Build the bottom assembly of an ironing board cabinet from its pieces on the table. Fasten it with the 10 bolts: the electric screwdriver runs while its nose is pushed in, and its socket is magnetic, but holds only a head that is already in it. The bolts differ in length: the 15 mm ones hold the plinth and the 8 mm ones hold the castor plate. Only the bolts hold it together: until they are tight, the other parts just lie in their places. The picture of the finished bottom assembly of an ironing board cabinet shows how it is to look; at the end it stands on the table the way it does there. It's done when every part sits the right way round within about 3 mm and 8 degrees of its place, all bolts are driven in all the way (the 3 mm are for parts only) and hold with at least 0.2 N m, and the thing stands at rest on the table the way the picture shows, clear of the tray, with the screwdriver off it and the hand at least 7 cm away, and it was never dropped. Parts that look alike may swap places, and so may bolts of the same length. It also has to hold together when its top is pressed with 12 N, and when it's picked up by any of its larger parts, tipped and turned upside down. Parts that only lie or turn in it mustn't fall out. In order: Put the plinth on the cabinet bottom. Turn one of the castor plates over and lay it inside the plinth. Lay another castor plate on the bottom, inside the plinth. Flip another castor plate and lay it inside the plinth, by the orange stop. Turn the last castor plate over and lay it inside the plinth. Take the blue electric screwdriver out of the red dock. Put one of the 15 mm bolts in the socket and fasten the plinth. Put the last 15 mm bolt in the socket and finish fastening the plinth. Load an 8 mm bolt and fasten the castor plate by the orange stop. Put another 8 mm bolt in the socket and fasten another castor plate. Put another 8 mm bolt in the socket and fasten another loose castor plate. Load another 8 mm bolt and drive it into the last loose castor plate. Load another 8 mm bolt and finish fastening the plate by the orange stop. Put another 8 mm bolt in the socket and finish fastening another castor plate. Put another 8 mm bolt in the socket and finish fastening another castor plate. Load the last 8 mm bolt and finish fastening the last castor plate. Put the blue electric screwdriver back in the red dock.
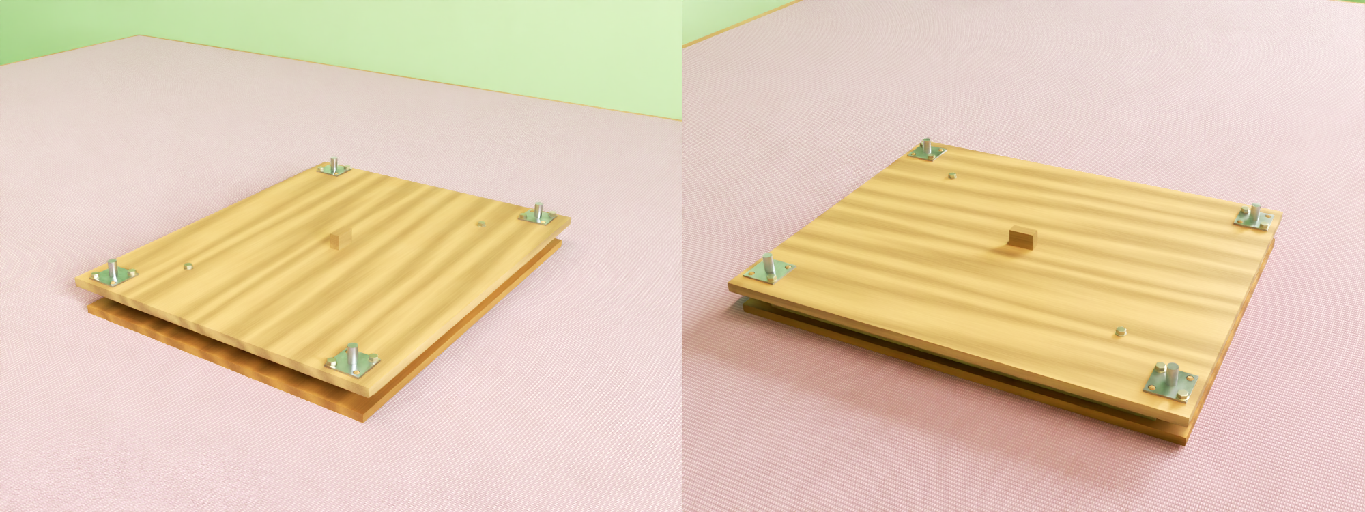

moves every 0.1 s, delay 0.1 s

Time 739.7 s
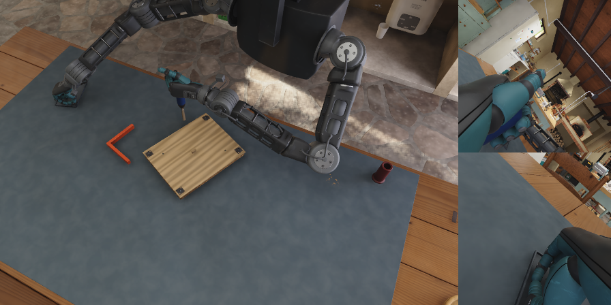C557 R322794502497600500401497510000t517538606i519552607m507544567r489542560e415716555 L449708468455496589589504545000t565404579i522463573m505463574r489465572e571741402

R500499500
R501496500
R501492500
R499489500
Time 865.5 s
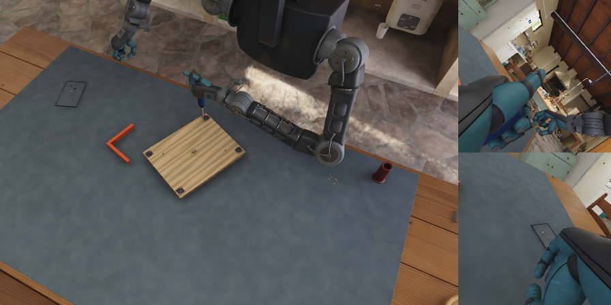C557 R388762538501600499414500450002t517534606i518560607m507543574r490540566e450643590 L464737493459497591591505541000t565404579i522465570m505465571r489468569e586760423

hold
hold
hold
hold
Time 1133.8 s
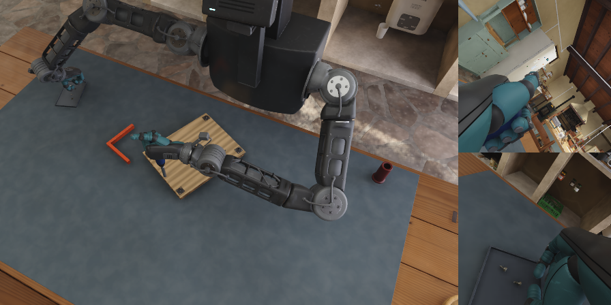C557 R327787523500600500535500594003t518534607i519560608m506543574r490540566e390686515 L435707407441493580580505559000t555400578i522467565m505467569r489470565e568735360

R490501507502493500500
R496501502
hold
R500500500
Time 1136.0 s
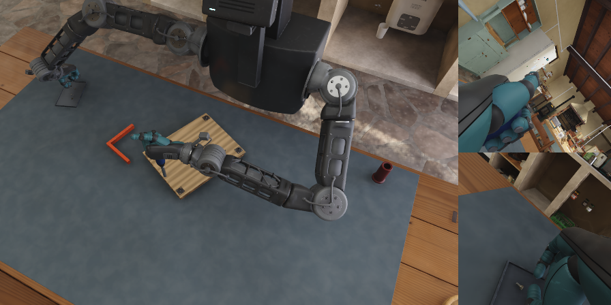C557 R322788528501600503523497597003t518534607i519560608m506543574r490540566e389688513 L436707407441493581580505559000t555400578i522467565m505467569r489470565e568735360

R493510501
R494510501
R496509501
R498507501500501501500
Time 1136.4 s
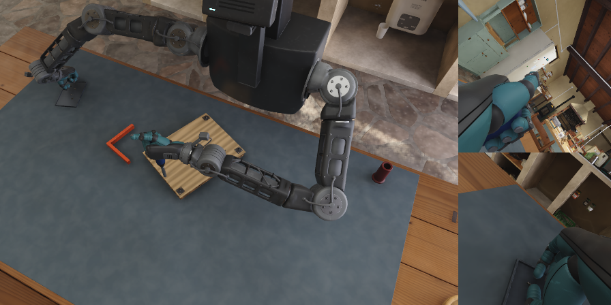C557 R319792528502600503523497597003t518534607i519560608m506543574r490540566e388692510 L436707407441493580580505559000t555400578i522467565m505467569r489470565e568735360

R499504500
hold
R500500499
hold
R500500500
hold
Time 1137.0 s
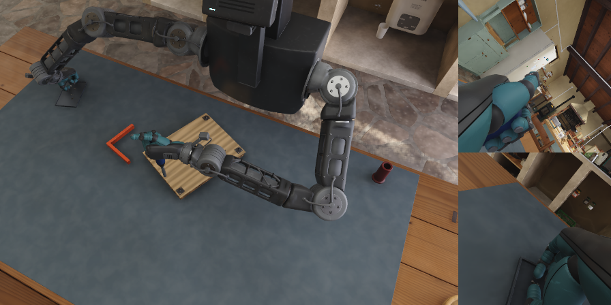C557 R319793528501600503524497597003t518534607i519560608m506543574r490540566e387694509 L436707407441493581580505559000t555400578i522467565m505467569r489470565e568735360

hold
R500501500
hold
hold
R500501499i499501500
hold
hold
hold
R500501500
hold
hold
Ri500500501
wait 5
Rt500505500i501495500
hold
R500500499i501495500
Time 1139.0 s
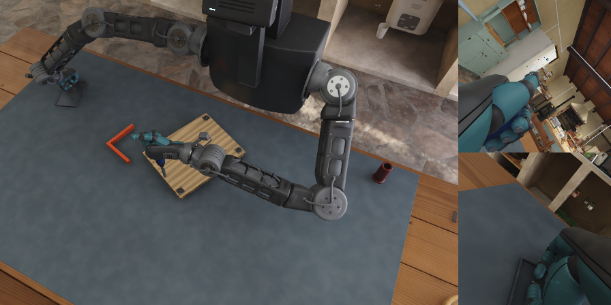C557 R319793528501600503524496597001t518535607i518559608m506543574r490540566e387694509 L435707407441493581580505559000t555400578i522467565m505467569r489470565e568735360

Ri500494500
R500501499
Rt500502499i500497499
Rt500504500
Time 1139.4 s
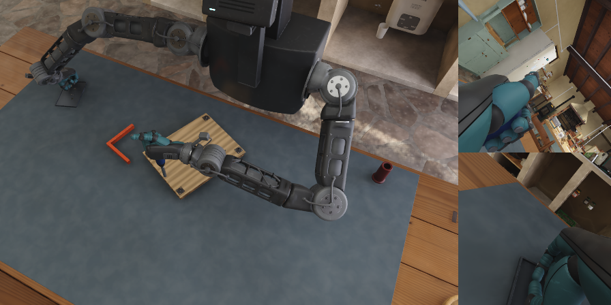C557 R319794528501600503524497597000t518539607i519553608m506543574r490540566e387694509 L436707407441493580580505559000t555400578i522467565m505467569r489470565e568735360

Rt500500499i500498499
Rt500501498i501497498m500500498r500500497
Ri501496498m500500497
R500501500t500502499m500500497r500500497
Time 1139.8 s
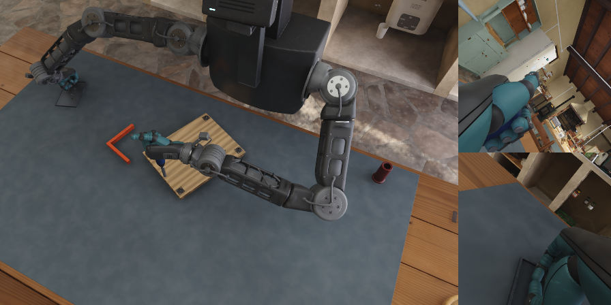C557 R319794528501600503524497597000t518539606i519552608m506543573r490540565e387694509 L435707407441493581580505559000t555400578i522467565m505467569r489470565e568735360

Rm500500497r500500497
Rm500500497
Rr500501498
Rm500501498
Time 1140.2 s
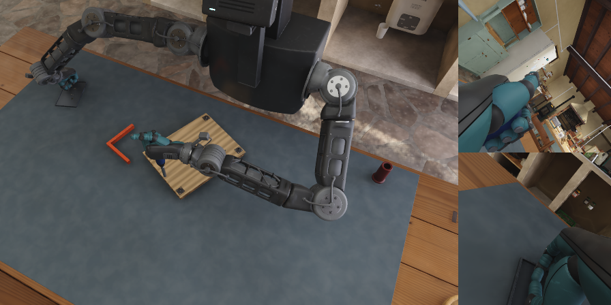C557 R319794528501600503524497597000t518539606i519551608m507543569r490540561e387694509 L435707407441493581580505559000t555400578i522467565m505467569r489470565e568735360

Rr500501499
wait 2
R500500500
R500498500
R500495499
R500491500
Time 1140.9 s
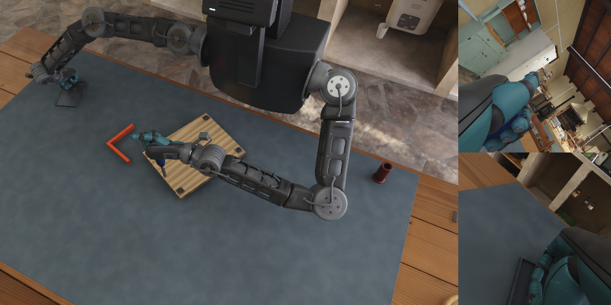C557 R319793528501600503524497597000t518539606i519551608m506544567r490542560e387694509 L436707407441493581580505559000t555400578i522467565m505467569r489470565e568735360

R500489500
R499488500
R499489500
R500493500t501503499
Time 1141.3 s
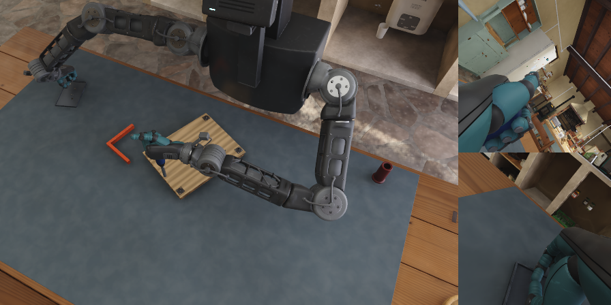C557 R319789528501600503524497597000t518539606i519551608m506544567r490542560e388691511 L436707407441493581580505559000t555400578i522467565m505467569r489470565e568735360

hold
R500500499
hold
hold
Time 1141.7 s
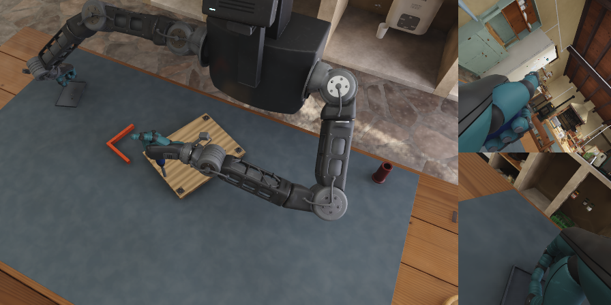C557 R319788528501600503524497597000t518539606i519551608m506544567r490542560e388690512 L436707407441493581580505559000t555400578i522467565m505467569r489470565e568735360

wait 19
R500500499
R505499493498501498500
R512498484496502495500
R519497474494504492500
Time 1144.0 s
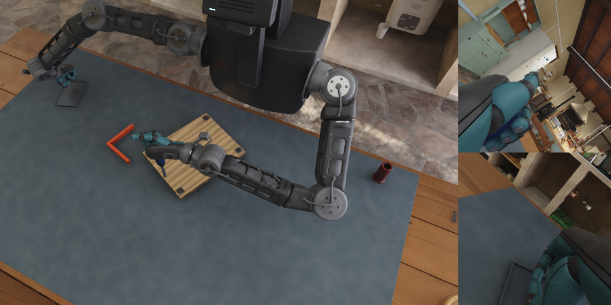C557 R320787526503600501525498597000t518539606i519552608m506544567r490542560e388690512 L436707407441493581580505559000t555400578i522467565m505467569r489470565e568735360

R524498465492505490500
R527498460490505489500
R530498458490505488500
R531497458490505488500
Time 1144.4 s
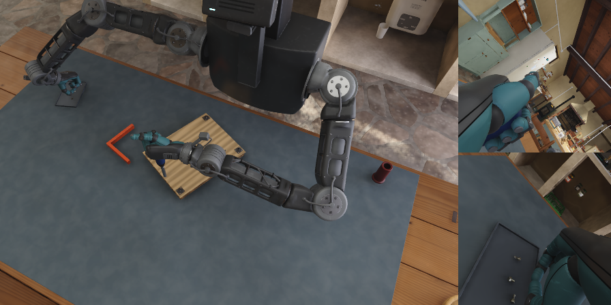C557 R331786511516598489531506595000t518539606i519551608m506544567r490542560e389688513 L436707407441493581580505559000t555400578i522467565m505467569r489470565e568735360

R531498458490504488500
R531498458490504488500
R532499457491504488500
R532499457492503488500
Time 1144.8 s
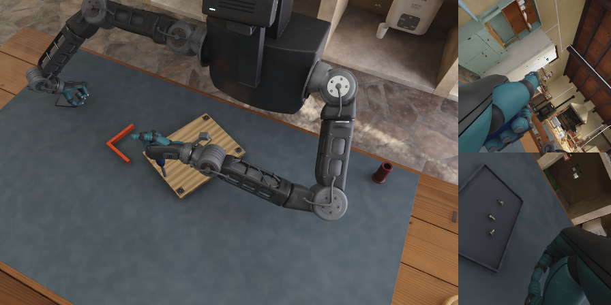C557 R344785493531592475539512591000t518539606i519551608m506544567r490542560e389686513 L436707407441493581580505559000t555400578i522467565m505467569r489470565e568735360

R532499457492502488500
R532498458492502488500
R533497458492502489500t500502499
R533497458493502489500
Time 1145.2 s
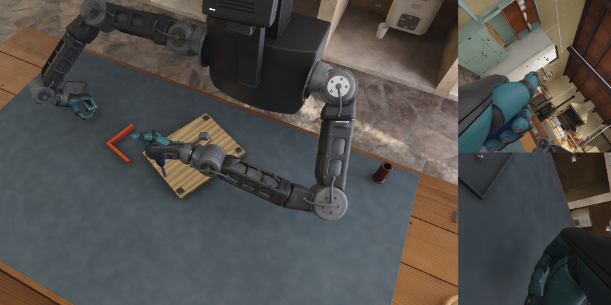C557 R358784475544582464544516589000t518539606i519551608m506544567r490542560e388688511 L436707407441493581580505559000t555400578i522467565m505467569r489470565e568735360

R533496459494502489500
R533496460494502488500
R533496460495501488500
R533497461495500489500
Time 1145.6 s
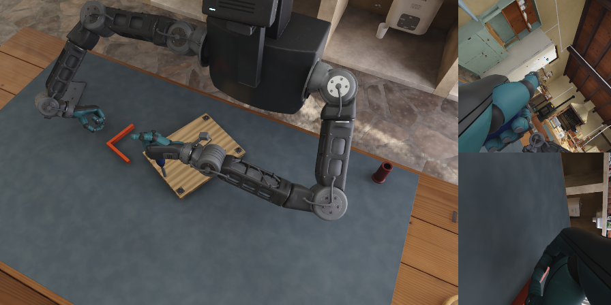C557 R373782457555571456549516586000t518539606i519551608m506544567r490542560e387691509 L435707407441493581580505559000t555400578i522467565m505467569r489470565e568735360

R534497461495500489500
R535496461496500489500
R536495460497500489500
R537494459497500489500e496512481
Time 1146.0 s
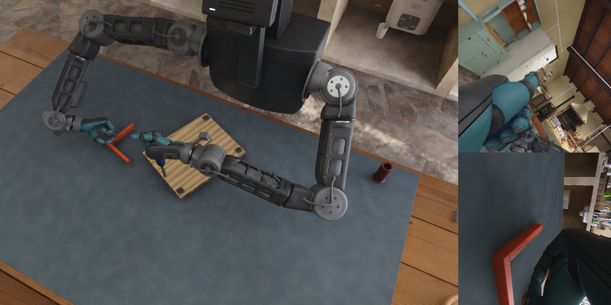C557 R387780441565559452551513585000t518539606i519551608m506544567r490542560e386696504 L436707407441493581580505559000t555400578i522467565m505467569r489470565e568735360

R537493458497499489500
R536491459497498490500
R536491462498498489500 L500499500499500499500
R536490462498498490500
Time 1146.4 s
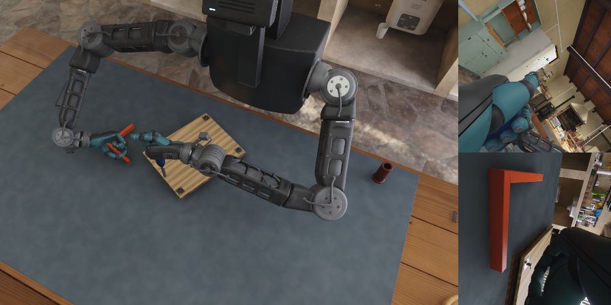C557 R403776424574547452550508586000t518539606i519551608m506544567r490542560e384701495 L435707407441493580580505559000t555400578i522467565m505467569r489470565e568735360

R536490462498498490500
R536489462498498490500
R536489463499497490500
R537489463499497491500
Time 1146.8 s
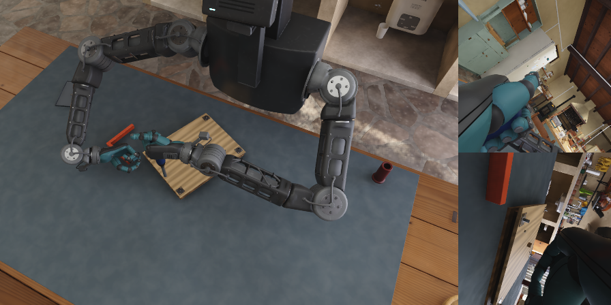C557 R418771408582534454548503587000t518539606i519551608m506544567r490542560e385708485 L436707407441494581580505559000t555400578i522467565m505467569r489470565e568734360

R537488463499497491500
R534488466499497492500
R531488470500497494500
R525489481500498496500
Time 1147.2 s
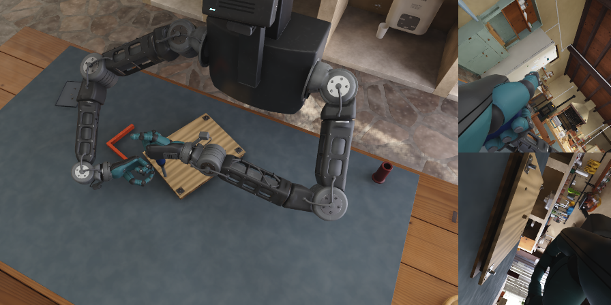C557 R433766394587524458544499590000t518539606i519551608m506544567r490542560e387716473 L436707407441494581580505559000t555400578i522467565m505467569r489470565e568734360

R520491492500500497500
R514493501e498496502
R511494504
R506495502
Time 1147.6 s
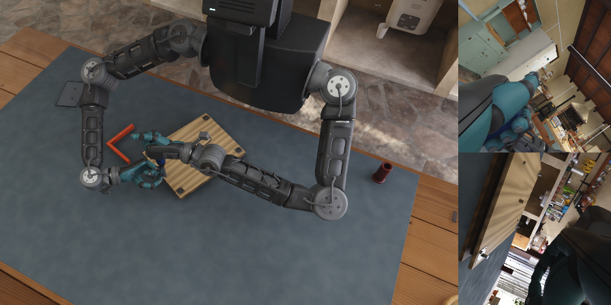C557 R441762391589521458543497590000t518539606i519551608m506544567r490542560e388717469 L436707407441494581580505559000t555400578i522467565m505467569r489470565e568734360

hold
hold
hold
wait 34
L500499501500502500500
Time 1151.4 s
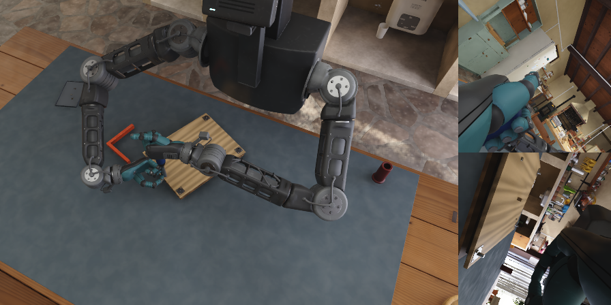C557 R442761391588521458543497590000t518539606i519551608m506544567r490542560e387716469 L436707407441494581580505559000t555400578i522467565m505467569r489470565e568734360

L502499502500507500500
L503498502499510499500
L502499499499511499500
L500499497500509499500
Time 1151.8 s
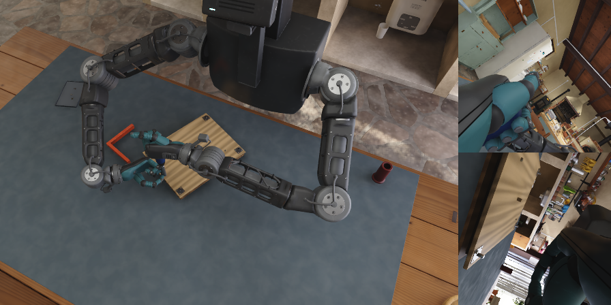C557 R442761391588521458543497590000t518539606i519551608m506544567r490542560e387716470 L436707408448494585585505553000t555400578i522467565m505467569r489470565e567724353

L496501494
L494501494
L494501496
L495501496
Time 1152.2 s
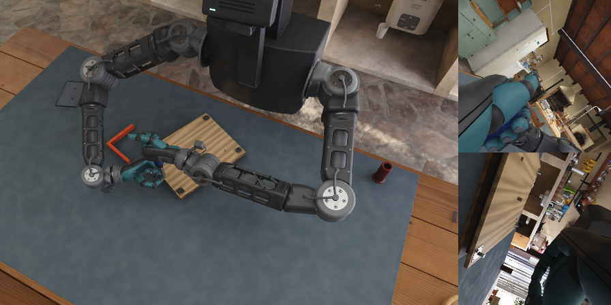C557 R442761391588521458543497590000t518539606i519551608m506544567r490542560e387716469 L436707406455493589589504546000t555400578i522467565m505467569r489470565e564708348

hold
L499500500499500500500
hold
hold
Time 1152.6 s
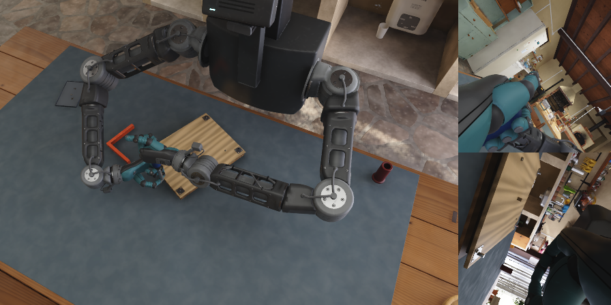C557 R442761391588521458543497590000t518539606i519551608m506544567r490542560e387716469 L435708405455494589589504546000t555400578i522467565m505467569r489470565e563707348

hold
hold
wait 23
Ri500497498
hold
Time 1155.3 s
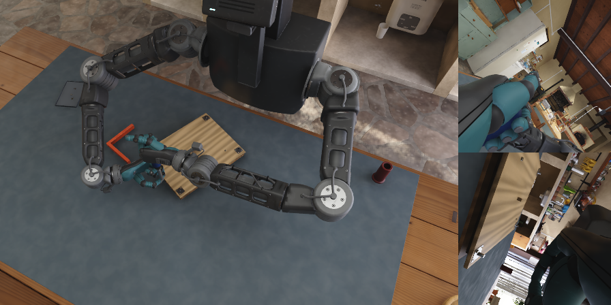C557 R442761391588521458543497590000t518539606i519551608m506544567r490542560e387716469 L434708405455494589589504546000t555400578i522467565m505467569r489470565e563707348

hold
hold
L500499499
L499499499
hold
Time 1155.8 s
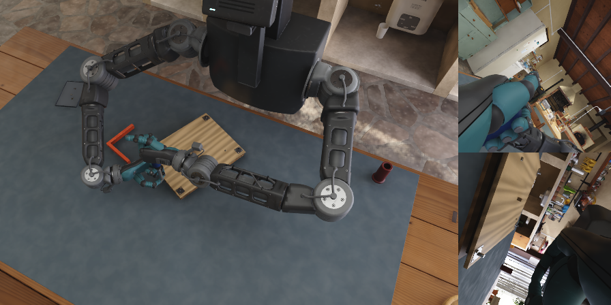C557 R442761391588521458543497590000t518539606i519551608m507544567r490542560e387716469 L434708405455494589589504546000t555400578i522467565m505467569r489470565e563707348

L499500499
L500500499
hold
L500501500
hold
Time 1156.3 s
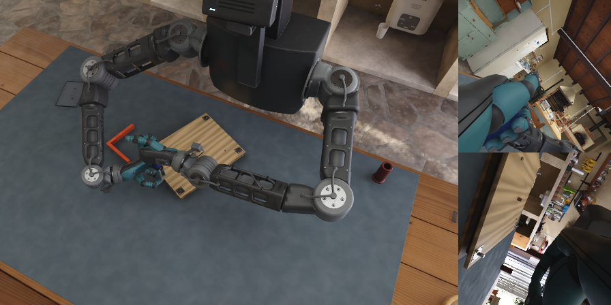C557 R442761391588521458543497590000t518539606i519551608m507544567r490542560e387716469 L434708405455494589589504546000t555400578i522467565m505467569r489470565e563707347

hold
L500500500
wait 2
L500500500
hold
